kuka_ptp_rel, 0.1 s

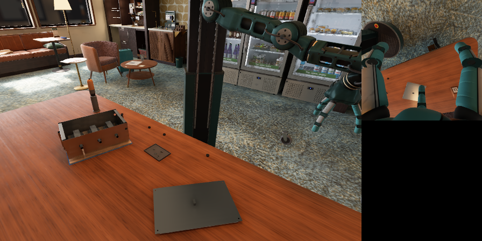R joints -37 71 15 29 -115 50, 481 366 256, -1 -1 -100, 99 -12 -1, 148, tips 0 -84 153, 73 42 153, -73 42 153. Torso joints 744. Base. Camera 1055 -235 616, -86 7 -50, 8 100 1

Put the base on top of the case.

PTP_REL {A1 -0.60, A2 -0.09, A3 0.37, A4 -0.01, A5 -0.17, A6 0.02}
SET_base({forward 12.0, left -0.2, turn_left -2.39})
